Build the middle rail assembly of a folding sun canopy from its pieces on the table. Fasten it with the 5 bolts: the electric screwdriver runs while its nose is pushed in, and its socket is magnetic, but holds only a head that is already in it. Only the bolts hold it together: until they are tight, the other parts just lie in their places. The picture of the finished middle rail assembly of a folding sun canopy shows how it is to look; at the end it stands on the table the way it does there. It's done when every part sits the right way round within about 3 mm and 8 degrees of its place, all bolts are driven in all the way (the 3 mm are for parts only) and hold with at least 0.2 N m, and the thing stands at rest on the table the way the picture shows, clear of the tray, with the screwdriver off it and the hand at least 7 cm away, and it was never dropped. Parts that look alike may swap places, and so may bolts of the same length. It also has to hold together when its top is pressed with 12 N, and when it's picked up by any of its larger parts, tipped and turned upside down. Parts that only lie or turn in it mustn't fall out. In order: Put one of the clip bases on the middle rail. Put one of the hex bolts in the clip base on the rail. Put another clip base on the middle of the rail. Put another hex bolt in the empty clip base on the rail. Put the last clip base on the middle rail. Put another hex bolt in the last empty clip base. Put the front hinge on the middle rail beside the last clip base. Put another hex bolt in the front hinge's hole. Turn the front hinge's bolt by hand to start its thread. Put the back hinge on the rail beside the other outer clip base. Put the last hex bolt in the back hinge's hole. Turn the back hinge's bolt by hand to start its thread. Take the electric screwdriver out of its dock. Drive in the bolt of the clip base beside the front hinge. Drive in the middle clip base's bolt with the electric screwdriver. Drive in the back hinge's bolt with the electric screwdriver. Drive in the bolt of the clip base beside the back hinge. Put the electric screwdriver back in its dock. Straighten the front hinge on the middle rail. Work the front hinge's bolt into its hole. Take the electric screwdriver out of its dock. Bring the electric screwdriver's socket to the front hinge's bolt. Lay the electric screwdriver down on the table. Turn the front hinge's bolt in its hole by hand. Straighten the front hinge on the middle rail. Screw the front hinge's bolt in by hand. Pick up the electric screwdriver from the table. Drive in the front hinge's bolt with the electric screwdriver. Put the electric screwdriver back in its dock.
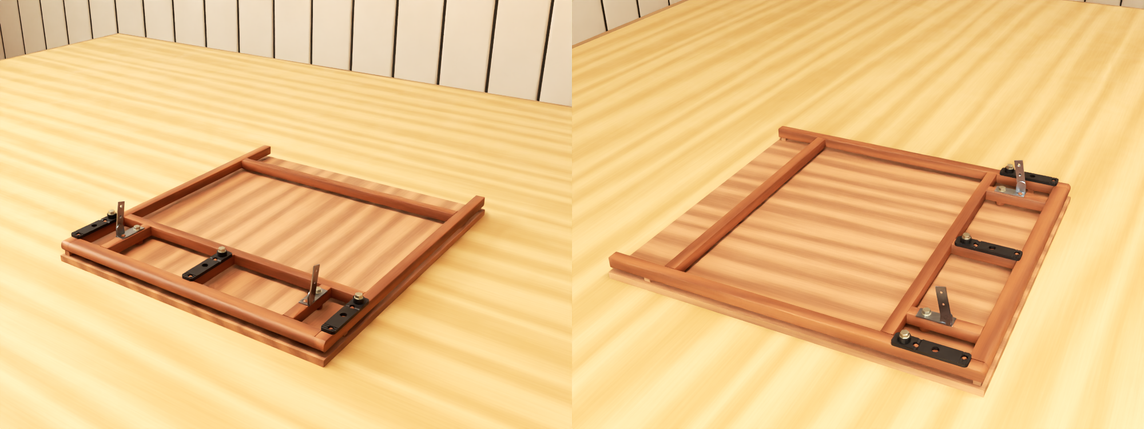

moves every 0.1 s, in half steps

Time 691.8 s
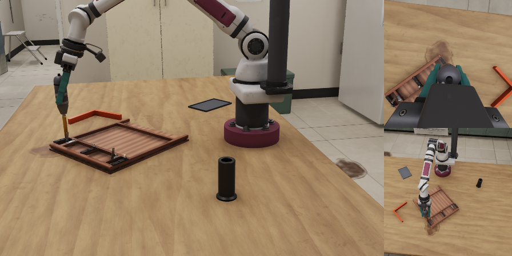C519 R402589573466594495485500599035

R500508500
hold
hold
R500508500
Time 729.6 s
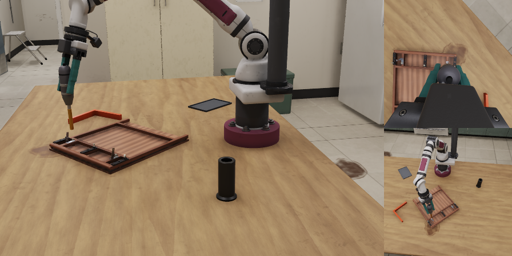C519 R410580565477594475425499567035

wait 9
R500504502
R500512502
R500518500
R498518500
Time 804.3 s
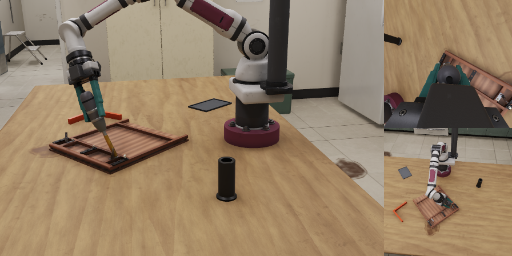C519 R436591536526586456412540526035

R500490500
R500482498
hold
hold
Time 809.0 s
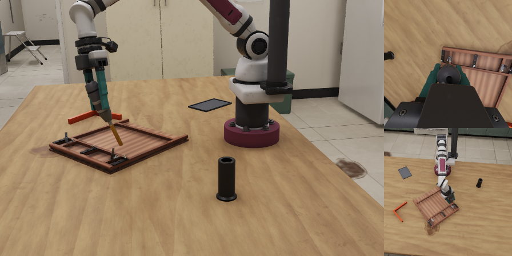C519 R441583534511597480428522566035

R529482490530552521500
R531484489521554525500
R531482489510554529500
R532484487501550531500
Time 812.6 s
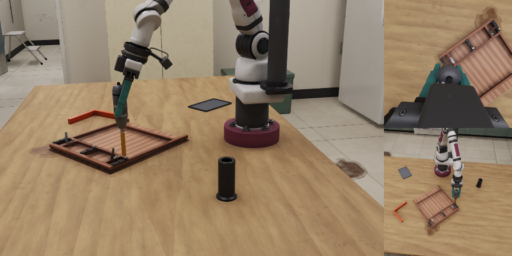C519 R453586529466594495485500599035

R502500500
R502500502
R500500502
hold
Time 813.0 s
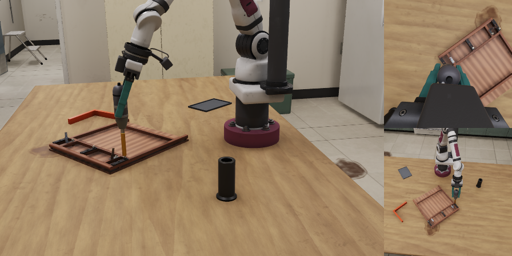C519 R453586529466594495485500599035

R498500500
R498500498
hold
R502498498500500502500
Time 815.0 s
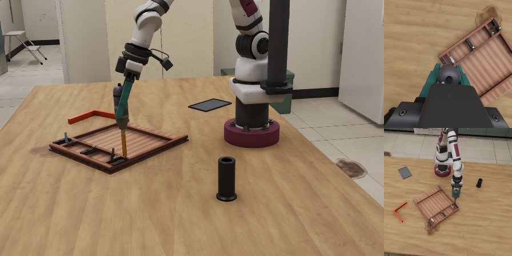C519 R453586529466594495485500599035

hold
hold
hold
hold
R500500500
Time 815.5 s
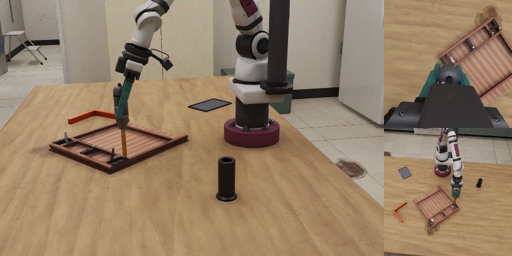C519 R453586529466594495485500599035

hold
R500502500
R500506500
R502510500
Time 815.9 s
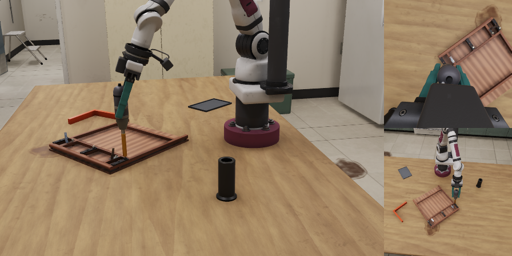C519 R453587529466594495485500599035

R502510500
R500510502
hold
hold
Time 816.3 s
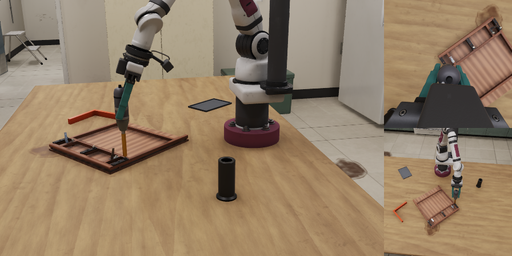C519 R453587529465594495485500599035

R500508500
hold
R502508500
hold
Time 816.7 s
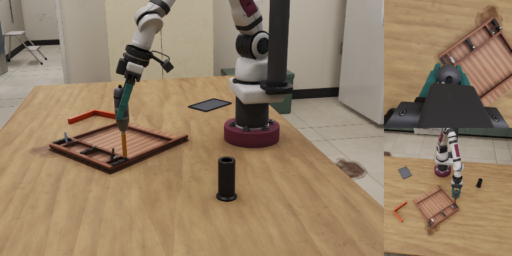C519 R453587529465594495485500599035

hold
hold
R500508500
hold
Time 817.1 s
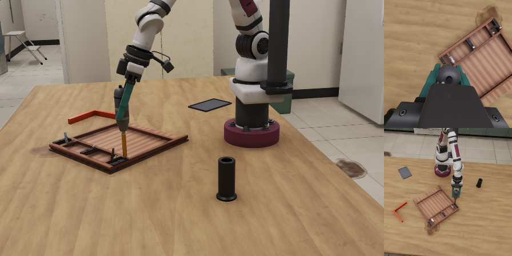C519 R453587529465594495485500599035

hold
hold
hold
hold
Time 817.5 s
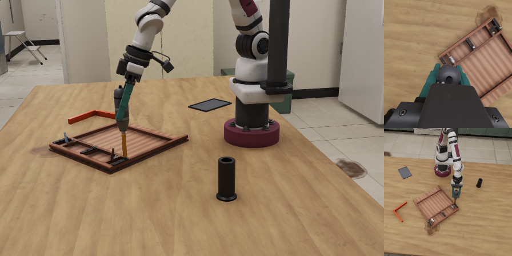C519 R453588529465594495485500599035

hold
hold
hold
R500508500
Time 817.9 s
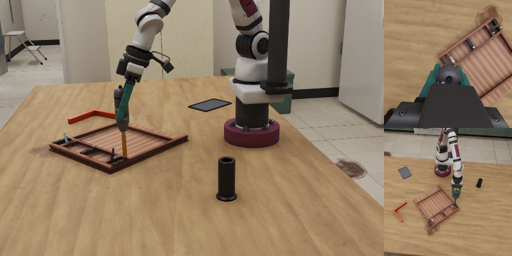C519 R453588529465594495485500599035

hold
hold
hold
hold
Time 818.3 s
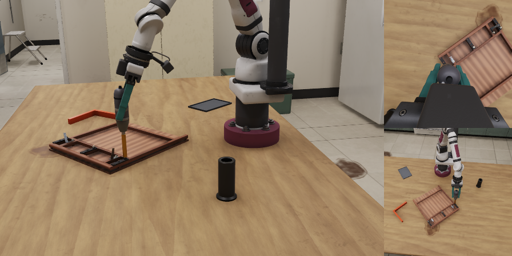C519 R453588529465594495485500599035

hold
hold
hold
hold
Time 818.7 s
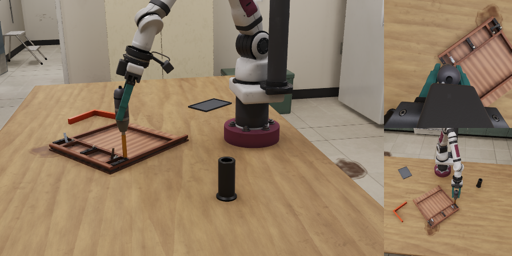C519 R453588529465594495485500599035

R500508500
hold
hold
hold
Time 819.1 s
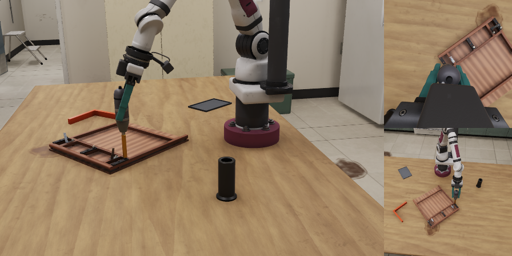C519 R453588529465594495485500599035

hold
hold
R502506500
hold
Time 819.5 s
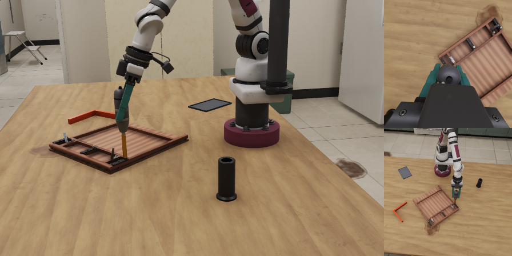C519 R453588529465594495485500599035

hold
hold
R500508500
hold
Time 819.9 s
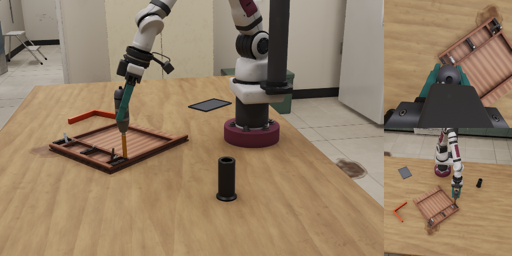C519 R453588529465594495485500599035

hold
hold
hold
hold
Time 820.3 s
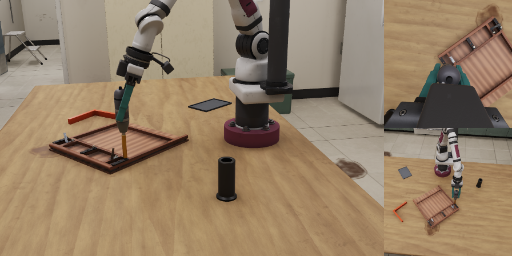C519 R453588529465594495485500599035

hold
hold
R500508502
hold
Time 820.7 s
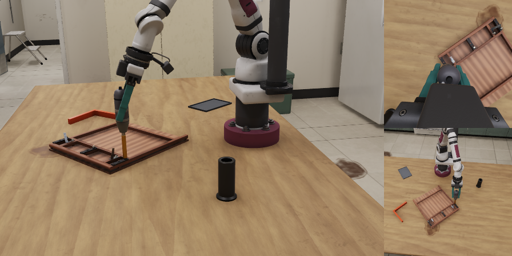C519 R453588529465594495484500599035

hold
hold
R500508500
hold
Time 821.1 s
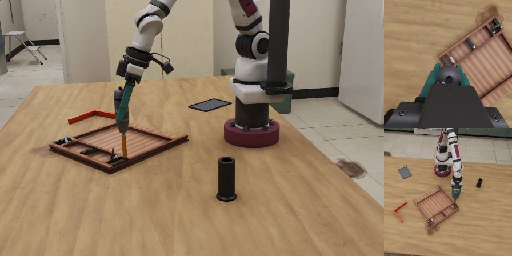C519 R453588529465594495485500599035

hold
hold
hold
hold
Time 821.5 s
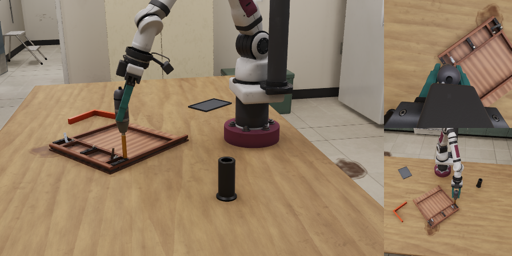C519 R453588529465594495485500599035

hold
hold
hold
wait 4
R502506498
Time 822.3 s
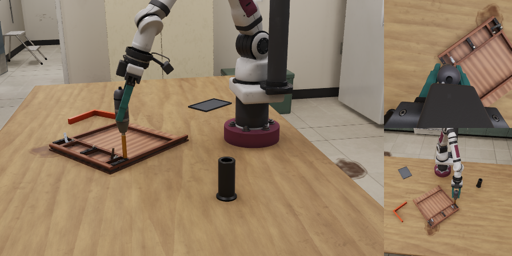C519 R453588529465594495485500599035

R502502498
R503500495502500500500
R505502489506500499500
R506504483510500500500
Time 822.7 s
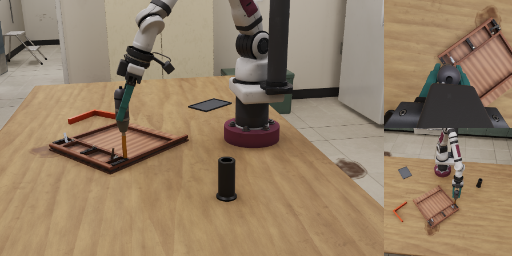C519 R453588528464593498485496599035

R506506481512500501500
R504506481513500499500
R504508482511500498500
R506508483510500500500
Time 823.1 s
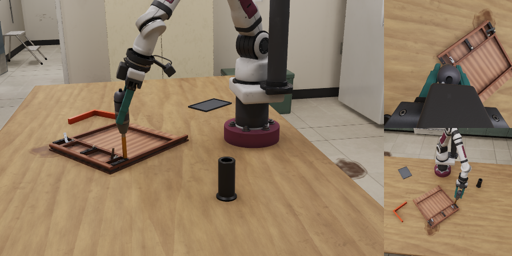C519 R454588524462592510486484598035

R506508483512500501500
R504508481512500501500
R504508482513500499500
R502508482510500500500
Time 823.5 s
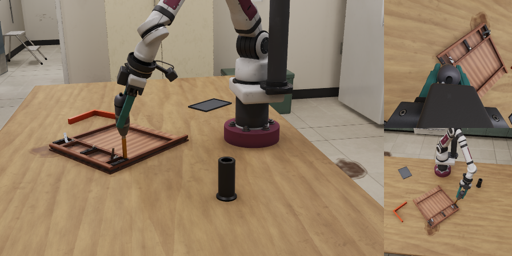C519 R455589521461589521486471595035

R502510482510500500500
R502508480510500500500
R504508484510500500500
R502508490506500501500
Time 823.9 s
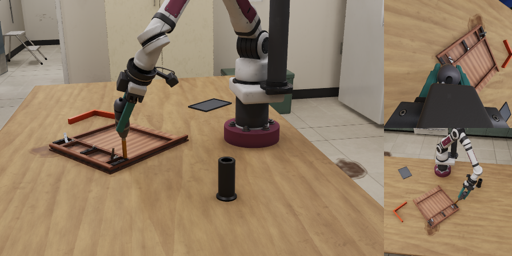C519 R455590518459586532487460591035

R501506494502500500500
R500500498
R500490500
R500484502
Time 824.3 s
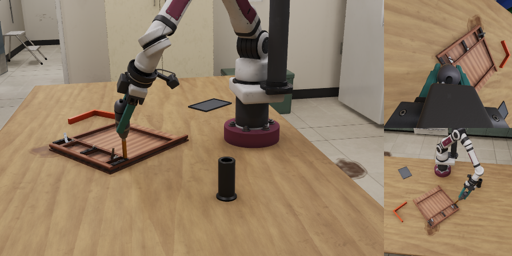C519 R455589517459585533487459590035

R500486500
hold
hold
hold
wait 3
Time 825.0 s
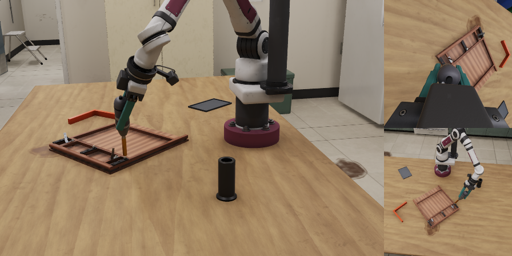C519 R455588517459585532487460591035

R500498500502500498500
hold
R500498500500500500500
hold
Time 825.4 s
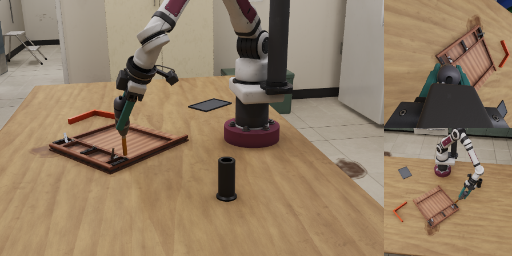C519 R455588517460585533487459590035

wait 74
R502496498
R505490497498502500500
R517482489494512501500
R531474480487522501500
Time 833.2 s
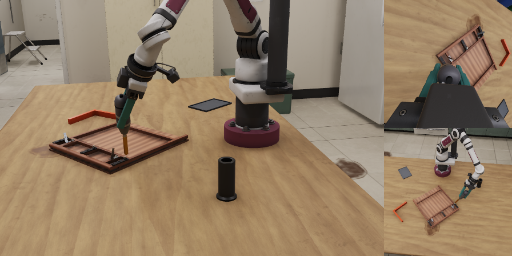C519 R456586516461586532490461592035

R552464471481536504500
R570456465474550504500
R583454459473562502500
R590456455473568502500
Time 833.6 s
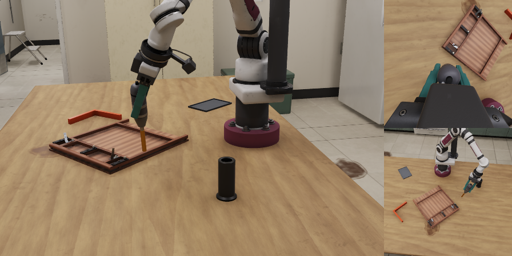C519 R470578509468590529522477595035

R593460453475570502500
R595464454479572501500
R595468454484574500500
R596472456487576501500
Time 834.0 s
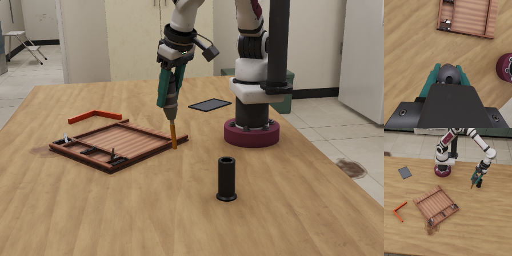C519 R489570500481594528567492574035

R596472456491578502500
R597472454497578503500
R592480455501574504500
R587490460503568507500
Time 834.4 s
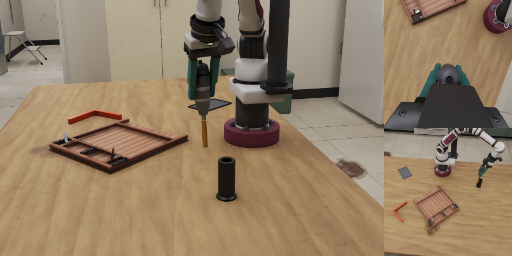C519 R508565490494595532596497529035

R571500469503556505500
R552508477503540505500
R530512484503524503500
R514512493502512500500
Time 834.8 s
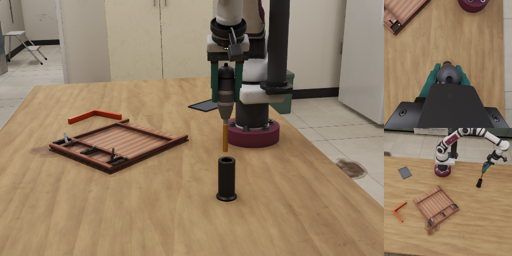C519 R519566485500594535600500499035

hold
R500502500
hold
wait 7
R500500500
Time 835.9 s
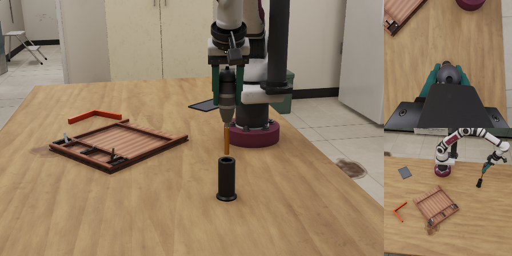C519 R519568485501594535600500497035

R502504500
R502512500
R500526500
R500538500
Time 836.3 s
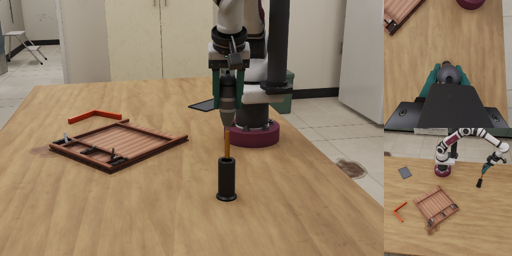C519 R519571485501594535600500497035

R502548500
R502552500
R500550500
R500546500
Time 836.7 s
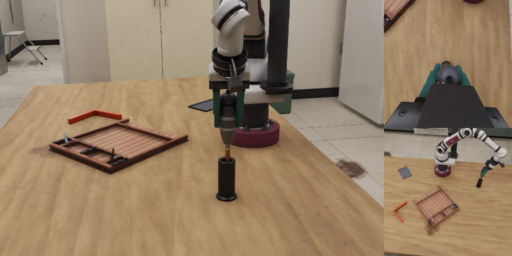C519 R520581485501594535600500497035

R500538500
R500530500
R500518500
R500510500
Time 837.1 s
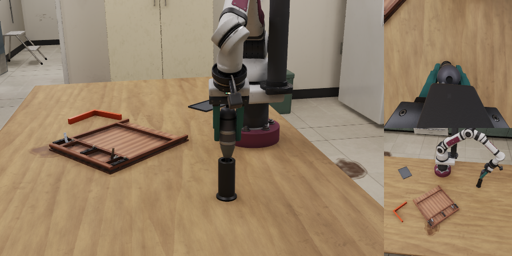C519 R520588485501594535600500497035

hold
hold
hold
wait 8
R498500500
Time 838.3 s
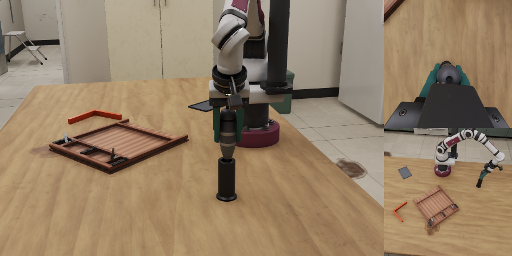C519 R520589485501594535600500497035

R498504500
R498506502
R498506502
R498504500
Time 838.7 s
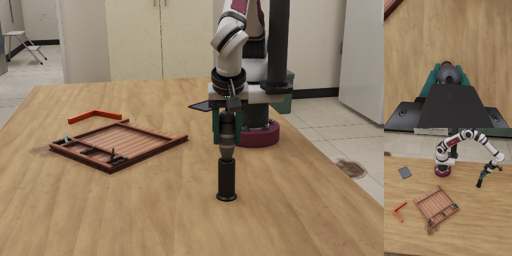C519 R519590486501594535600500497035

R500506500
R500506500
R500508500
R500508500
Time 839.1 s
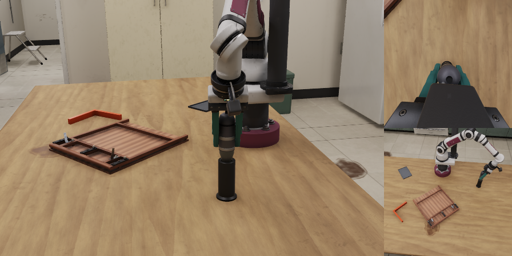C519 R519592485501594535600500497035

R500506500
R502504500
R500498500
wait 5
R500500500500500500531
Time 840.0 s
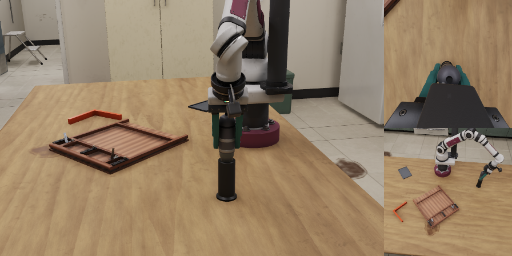C519 R519593485501594535600500497035

R502500500
hold
hold
hold
